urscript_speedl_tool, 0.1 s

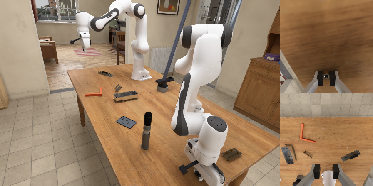R -435 301 1316, 0 100 0, -50 0 87, 24. L 295 610 451, 0 100 -1, -33 0 94, 12. Camera 630, 3 45 89, 100 -6 0

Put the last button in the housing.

speedl(in_tool([0.000, 0.000, 0.000, 0.00, 0.00, 0.00]), a=5) # right
rq_move(178) # right
speedl(in_tool([0.009, 0.028, -0.125, -0.02, -0.01, 0.08]), a=5) # left
rq_move(255) # left
